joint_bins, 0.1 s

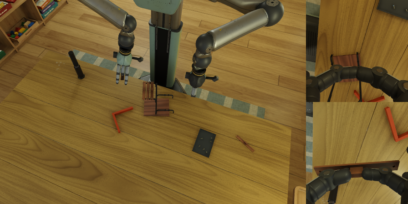R joints 105 8 -116 111 -73 3 170, 439 -59 232, 8 -16 -98, 94 35 1, 13, tips 0 -17 129, 23 78 145, 0 14 129, -23 78 145. L joints 105 63 -112 115 -80 2 -29, 454 343 264, 0 0 -100, 99 17 0, 0, tips 0 7 128, 23 -81 144, 0 -4 130, -23 -80 144. Torso joints 835. Base. Camera 1104 379 1143, -50 -19 -85, -37 93 0

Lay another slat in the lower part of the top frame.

128 128 128 128 128 128 128 0 128 128 128 128 128 128 128 128 128 128 128 128 128 128 128 127 128 128 128 0 128 128 128 128 128 128 128 128 128 128 128 128 128 128 148 128
